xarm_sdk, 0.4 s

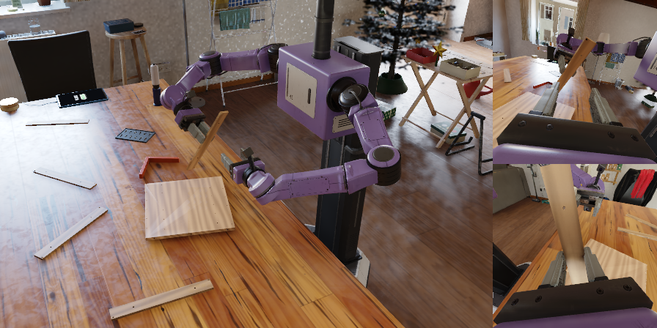R 494 -17 207, -23 87 -43, 90 36 23, 36. L 471 158 218, 0 -100 0, -100 0 0, 58. Base. Camera 1025 1353 987, -38 -76 -52, -89 45 0
right.set_servo_cartesian([494.1, -17.3, 207.4, 151.4, -60.9, 137.0])
right.set_gripper_position(322)
left.set_servo_cartesian([470.8, 157.9, 218.2, -28.8, -89.9, 118.8])
left.set_gripper_position(521)
base.move(0.0, 0.0, 0.0)

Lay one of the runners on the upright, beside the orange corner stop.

right.set_servo_cartesian([522.4, -33.9, 159.7, 162.3, -32.7, 146.2])
right.set_gripper_position(231)
left.set_servo_cartesian([469.9, 158.0, 218.0, -15.3, -89.9, 105.3])
